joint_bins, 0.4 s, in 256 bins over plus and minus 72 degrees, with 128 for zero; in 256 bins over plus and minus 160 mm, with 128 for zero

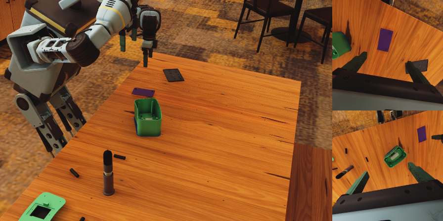R joints 132 27 -68 100 -67 115 -99, 418 -109 1199, 1 1 -100, 0 100 1, 110. L joints 92 55 -64 130 85 -104 79, 384 237 957, 0 0 -100, -14 99 0, 110. Torso joints 427. Base. Camera 1042 -1597 1923, -24 80 -55, 95 32 6

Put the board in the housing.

134 135 121 130 131 124 124 243 129 128 128 129 127 128 116 246 123 128 128 128
